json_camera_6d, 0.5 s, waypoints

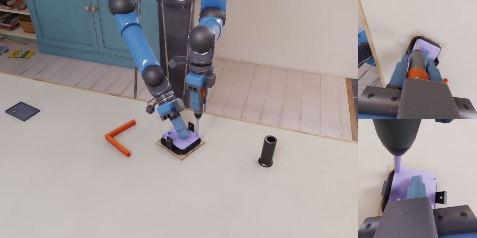R 18 52 1147, 46 89 3, -42 25 -87, 0. L 65 -52 1081, 0 78 62, -49 54 -68, 37. Base. Camera 807, 0 -78 -62
{"right": {"position": [0.018, 0.052, 1.147], "rotation": [0.779, -0.393, -0.489, -0.423, 0.246, -0.872], "gripper": 0.000}, "left": {"position": [0.065, -0.052, 1.081], "rotation": [0.873, 0.301, -0.383, -0.487, 0.544, -0.683], "gripper": 0.037}, "base": [0.000, 0.000, 0.000]}

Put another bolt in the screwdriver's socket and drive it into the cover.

{"right": {"position": [0.018, 0.053, 1.147], "rotation": [0.779, -0.391, -0.490, -0.423, 0.248, -0.871], "gripper": 0.002}, "left": {"position": [0.065, -0.059, 1.078], "rotation": [0.873, 0.301, -0.383, -0.487, 0.529, -0.695], "gripper": 0.027}, "base": [0.000, 0.000, 0.000]}
